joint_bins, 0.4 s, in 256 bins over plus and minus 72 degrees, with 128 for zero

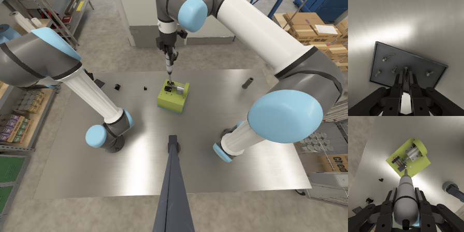R joints 37 6 77 83 90 -84, 409 6 394, 0 0 -100, -87 -50 0, 34. L joints -40 22 112 133 92 -143, 549 670 37, -4 1 -100, 97 -23 -4, 9. Camera -102 -2 840, 39 -1 -92, -3 -100 0

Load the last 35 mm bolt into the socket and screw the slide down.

128 128 128 128 128 128 74 128 129 129 130 128 128 28
